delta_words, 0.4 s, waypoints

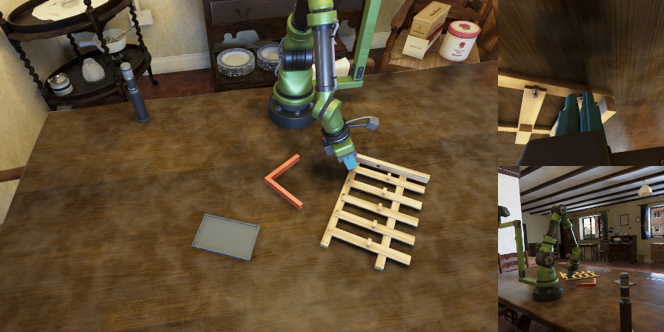R 255 710 638, 43 90 3, -9 1 100, 6. Camera 1508, -3 74 67, 100 4 0

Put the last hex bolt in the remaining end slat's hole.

R down 5 close 6
